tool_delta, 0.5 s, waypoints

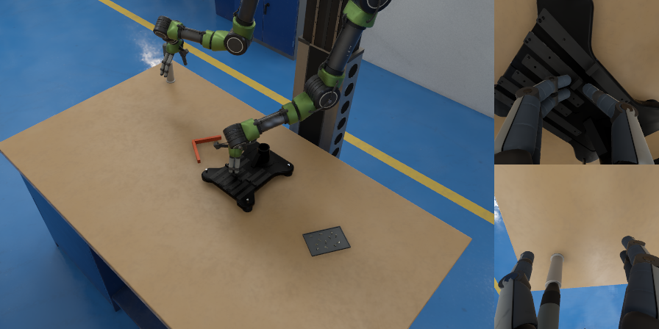R -323 1179 1804, -9 99 -7, -58 -11 -81, 126, tips 0 -75 145, 12 74 147, -12 74 146. L -30 1276 1243, -5 100 -3, 8 3 100, 18, tips 0 18 145, 12 -17 147, -12 -17 147. Base. Camera 1330, 1 71 70, 100 -2 0

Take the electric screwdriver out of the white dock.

R444436482513505485500t500500500m500500500 L500500501500500500501t500502501i500500500m500500500 B500500500
